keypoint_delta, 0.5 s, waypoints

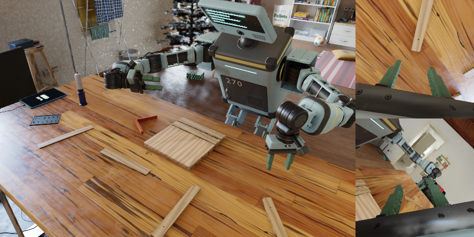R -79 477 1045, 98 0 -21, -11 -86 -49, 50. L 357 637 715, 0 100 0, -100 0 -4, 55. Base. Camera 818, 0 53 85, 100 -1 0

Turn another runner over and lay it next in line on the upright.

R500499502500501499500501500 L500500502501499499501499499 B524517500
